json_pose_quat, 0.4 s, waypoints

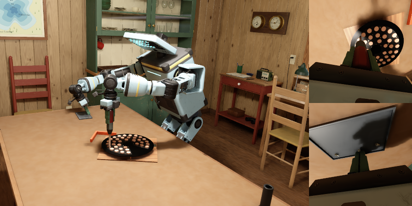R 523 -320 18, -44 4 -90, -9 -100 0, 2. L 637 316 193, 0 0 -100, -86 -50 0, 32. Base. Camera 1220 1587 719, -54 -79 -29, -84 54 6
{"right": {"position": [0.523, -0.320, 0.018], "rotation": [0.011, -0.974, 0.044, 0.224], "gripper": 0.002}, "left": {"position": [0.637, 0.316, 0.193], "rotation": [0.002, 0.867, -0.499, 0.001], "gripper": 0.032}, "base": [0.000, 0.000, 0.000]}

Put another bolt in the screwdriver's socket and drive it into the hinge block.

{"right": {"position": [0.523, -0.320, 0.026], "rotation": [0.012, -0.974, 0.044, 0.224], "gripper": 0.000}, "left": {"position": [0.638, 0.317, 0.188], "rotation": [0.003, 0.866, -0.500, 0.000], "gripper": 0.000}}
